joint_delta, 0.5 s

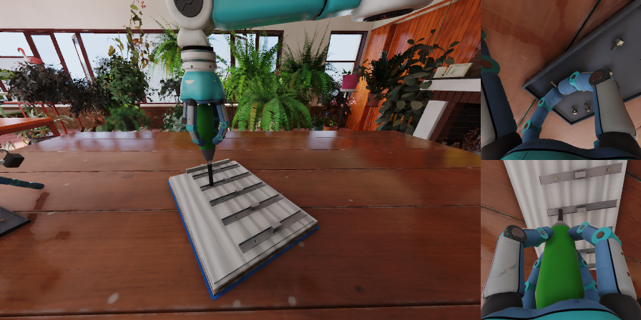R joints 92 39 -80 88 -85 84 22, 495 -106 141, 1 -1 -100, -71 -71 0, 27, tips 0 -21 122, 20 0 122, 0 20 122, -21 0 122. L joints 71 44 -75 50 -92 76 -107, 599 348 2, 0 0 -100, -60 -80 0, 0, tips 0 6 111, 96 0 109, 0 -7 111, -96 0 109. Torso joints 380. Base. Head -24 25. Camera 161 -37 244, 83 -36 -42, -40 -92 0

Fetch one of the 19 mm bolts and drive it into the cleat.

R496498498498498497500485t500529480i460505466m502459466r538506470 L499497500495501500497500t500498498i494500505m500505496r506500505 B500500500 E499500
